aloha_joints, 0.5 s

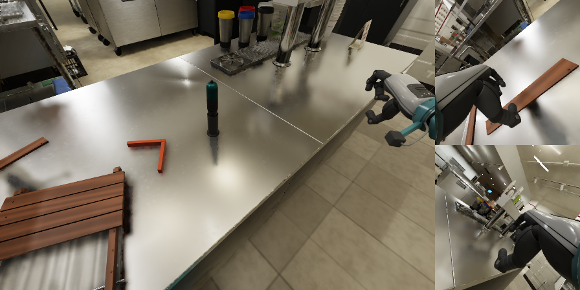R joints 22 52 6 124 30 -52 29, 589 -380 216, 64 0 -77, 77 0 64, 30, tips 16 16 107, 16 78 108, 6 44 74. L joints 49 55 -1 55 25 -69 30, 532 713 55, 0 0 -100, -55 -83 0, 30, tips 16 -16 107, 16 -78 107, 6 -43 74. Torso joints 201. Base. Head 0 48. Camera 193 0 492, 67 0 -74, 0 -100 0
[0.850, 0.955, -0.014, 0.967, 0.437, -1.210, 0.527, 0.31, 0.016, -0.016, 0.107, 0.016, -0.078, 0.107, 0.006, -0.043, 0.074, 0.380, 0.907, 0.113, 2.160, 0.522, -0.913, 0.502, 0.31, 0.016, 0.016, 0.107, 0.016, 0.078, 0.108, 0.006, 0.044, 0.074, 0.201, 0.000, 0.000, 0.000, -0.001, 0.839]

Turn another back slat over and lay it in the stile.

[0.834, 0.933, -0.015, 0.923, 0.427, -1.151, 0.527, 0.31, 0.015, -0.016, 0.107, 0.016, -0.078, 0.107, 0.006, -0.043, 0.073, 0.380, 0.907, 0.113, 2.160, 0.522, -0.913, 0.502, 0.31, 0.016, 0.015, 0.107, 0.016, 0.078, 0.108, 0.006, 0.044, 0.074, 0.201, 0.000, 0.000, 0.000, -0.001, 0.838]
